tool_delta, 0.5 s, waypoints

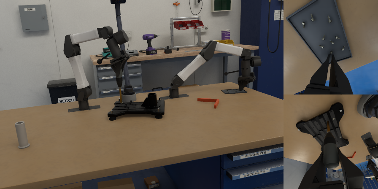R -150 271 1504, 37 92 -11, 28 0 96, 37. L 648 473 1753, 9 100 -5, 58 -1 81, 7. Camera 1251, -2 26 97, 100 6 0

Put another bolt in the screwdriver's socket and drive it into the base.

R500500497500501500490 L499500497500500500500
